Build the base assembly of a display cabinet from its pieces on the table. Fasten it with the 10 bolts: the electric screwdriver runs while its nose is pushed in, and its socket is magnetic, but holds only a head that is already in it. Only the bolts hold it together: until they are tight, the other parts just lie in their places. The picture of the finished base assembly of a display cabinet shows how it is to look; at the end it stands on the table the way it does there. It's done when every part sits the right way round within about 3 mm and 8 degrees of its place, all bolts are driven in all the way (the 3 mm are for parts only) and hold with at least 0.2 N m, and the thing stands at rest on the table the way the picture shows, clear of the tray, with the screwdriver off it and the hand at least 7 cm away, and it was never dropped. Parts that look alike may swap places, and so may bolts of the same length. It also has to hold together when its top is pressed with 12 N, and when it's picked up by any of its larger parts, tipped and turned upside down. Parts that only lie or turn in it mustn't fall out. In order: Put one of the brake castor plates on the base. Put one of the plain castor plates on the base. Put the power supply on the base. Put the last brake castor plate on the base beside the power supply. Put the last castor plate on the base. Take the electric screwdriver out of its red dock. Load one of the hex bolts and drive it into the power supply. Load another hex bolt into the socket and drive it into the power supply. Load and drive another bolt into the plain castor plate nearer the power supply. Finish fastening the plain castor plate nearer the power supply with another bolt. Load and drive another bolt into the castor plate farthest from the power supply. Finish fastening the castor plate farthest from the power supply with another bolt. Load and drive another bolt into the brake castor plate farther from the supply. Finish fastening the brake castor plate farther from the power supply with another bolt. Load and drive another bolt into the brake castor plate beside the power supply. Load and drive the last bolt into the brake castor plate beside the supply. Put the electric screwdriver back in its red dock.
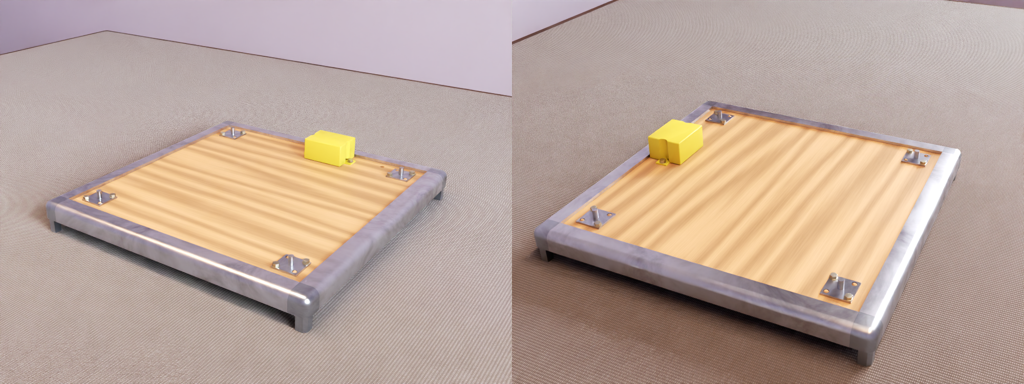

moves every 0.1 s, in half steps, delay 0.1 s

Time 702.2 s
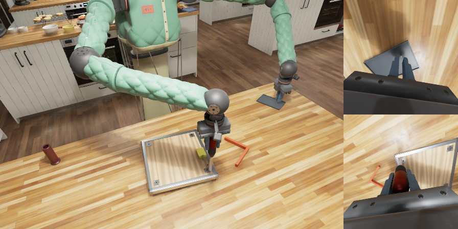C539 R530663388500600500402500479032e413586434 L653704516499600501503501400010e652579623

L517476498500556500500
L518480499500546500500
L511486500500528500500
hold
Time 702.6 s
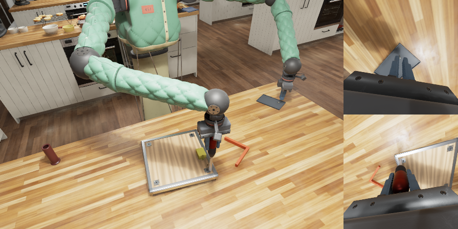C539 R530663388500600500402500479032e413586434 L656701515499600501471501404010e652578624

hold
hold
hold
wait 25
L497500503500490500500
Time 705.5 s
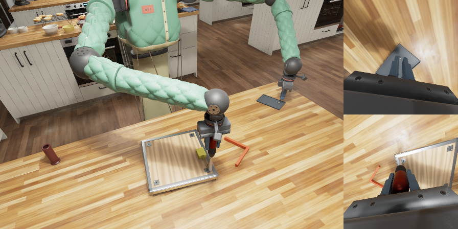C539 R530663388500600500402500479032e413586434 L656701515499600501470501405010e652578624

L497508506500472500500e501508477
L498514507499456499500
L498516507500446497500
L498516507500448500500
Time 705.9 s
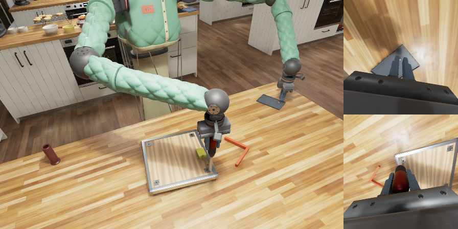C539 R530663388500600500402500479032e413586434 L656704516499600501498501400010e652578623

L497516506500456500500
L497516503500470500500
L496516501500486500500
L499512501
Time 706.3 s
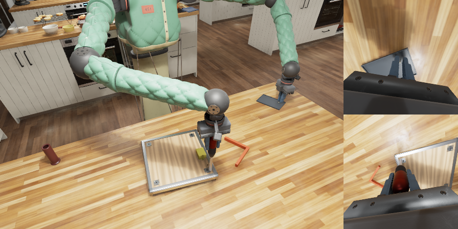C539 R530663388500600500402500479032e413586434 L656708517499600501521501402010e651580622

hold
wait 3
L497496500
hold
hold
